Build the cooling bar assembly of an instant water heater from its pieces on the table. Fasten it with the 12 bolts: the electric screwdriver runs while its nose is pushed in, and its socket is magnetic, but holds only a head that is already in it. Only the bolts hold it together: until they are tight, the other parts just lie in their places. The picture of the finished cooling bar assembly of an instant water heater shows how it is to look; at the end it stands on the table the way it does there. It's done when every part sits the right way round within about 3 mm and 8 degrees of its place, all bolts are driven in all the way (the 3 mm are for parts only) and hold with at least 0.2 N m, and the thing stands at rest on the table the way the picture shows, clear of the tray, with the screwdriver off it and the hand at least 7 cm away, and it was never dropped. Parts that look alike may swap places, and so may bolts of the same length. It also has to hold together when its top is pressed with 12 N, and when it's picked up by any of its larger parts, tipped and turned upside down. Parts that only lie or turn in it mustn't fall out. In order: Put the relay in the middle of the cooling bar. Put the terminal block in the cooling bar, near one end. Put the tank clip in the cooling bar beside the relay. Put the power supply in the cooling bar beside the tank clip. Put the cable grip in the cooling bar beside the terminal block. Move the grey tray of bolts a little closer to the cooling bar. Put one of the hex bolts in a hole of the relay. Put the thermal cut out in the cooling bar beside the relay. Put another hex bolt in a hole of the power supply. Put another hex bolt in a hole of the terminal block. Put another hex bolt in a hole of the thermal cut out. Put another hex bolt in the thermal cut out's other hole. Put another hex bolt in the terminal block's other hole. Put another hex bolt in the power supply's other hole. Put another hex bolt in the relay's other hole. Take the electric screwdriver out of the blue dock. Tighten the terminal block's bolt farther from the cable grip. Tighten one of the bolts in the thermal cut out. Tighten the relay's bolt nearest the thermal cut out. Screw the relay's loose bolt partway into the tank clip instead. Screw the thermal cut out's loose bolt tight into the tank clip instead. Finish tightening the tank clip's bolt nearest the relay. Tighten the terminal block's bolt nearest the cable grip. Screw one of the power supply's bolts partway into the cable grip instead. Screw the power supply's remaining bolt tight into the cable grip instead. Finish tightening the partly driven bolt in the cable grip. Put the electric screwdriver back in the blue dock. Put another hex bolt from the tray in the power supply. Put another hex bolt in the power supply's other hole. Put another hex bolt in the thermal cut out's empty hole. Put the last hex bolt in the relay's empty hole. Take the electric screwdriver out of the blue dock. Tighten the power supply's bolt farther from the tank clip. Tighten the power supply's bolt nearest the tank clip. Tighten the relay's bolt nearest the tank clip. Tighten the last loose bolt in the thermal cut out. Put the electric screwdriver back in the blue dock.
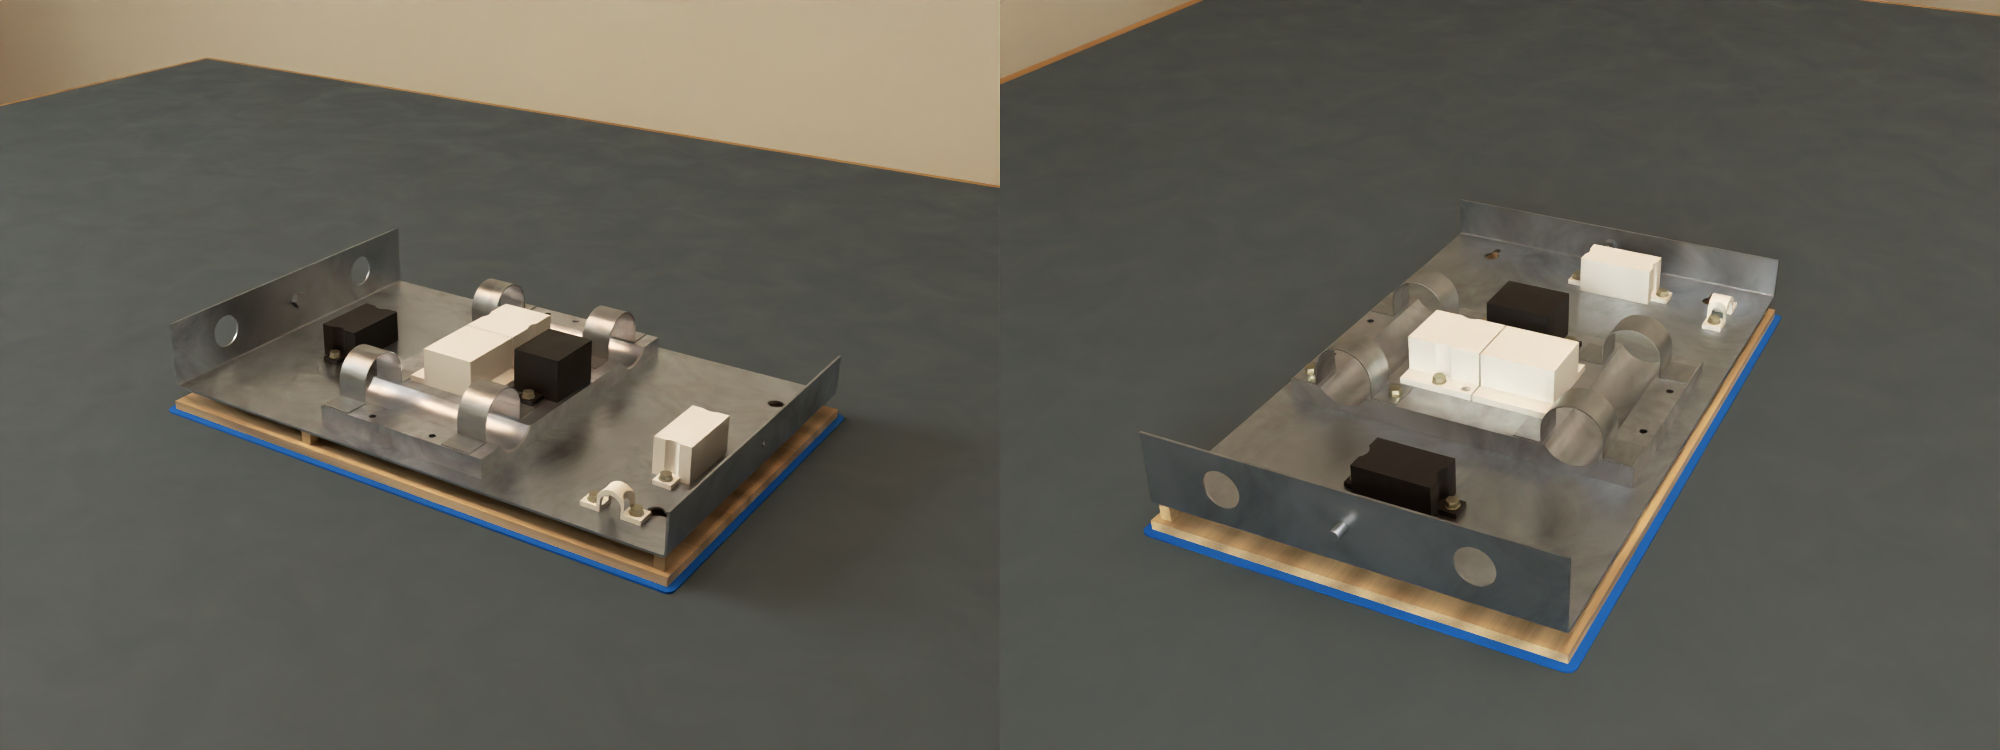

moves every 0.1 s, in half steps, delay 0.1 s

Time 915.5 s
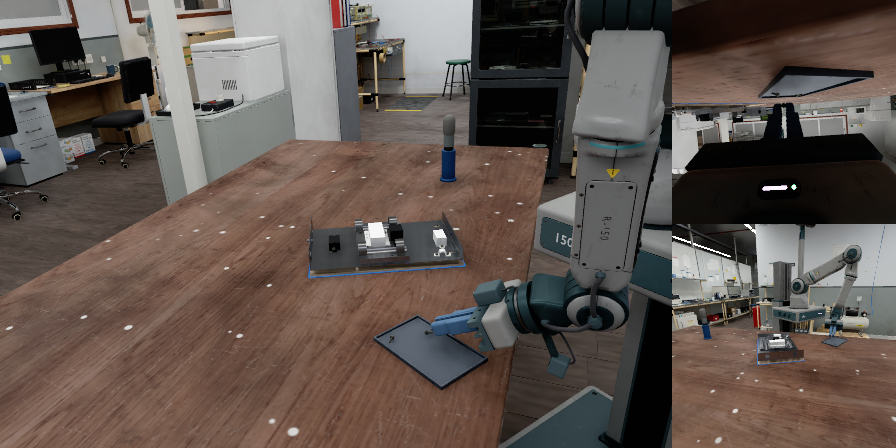C524 R528619411426547548446500416006e565505371

R462478534489510488500
R440490553483516481500
R425498568481520477500
R423498570479520477500
